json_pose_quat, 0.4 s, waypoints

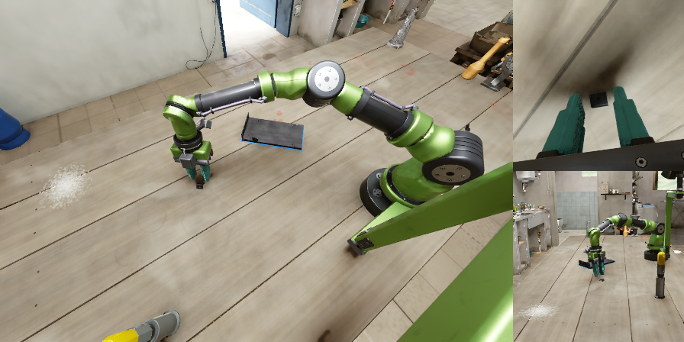R 373 453 37, -13 12 -98, -65 -76 0, 34. Camera 37 463 531, 43 -28 -85, -55 -84 0
{"arm": {"position": [0.373, 0.453, 0.037], "rotation": [0.031, -0.933, 0.348, 0.083], "gripper": 0.034}}

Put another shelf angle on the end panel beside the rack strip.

{"arm": {"position": [0.371, 0.455, 0.020], "rotation": [0.030, -0.934, 0.348, 0.077], "gripper": 0.043}}
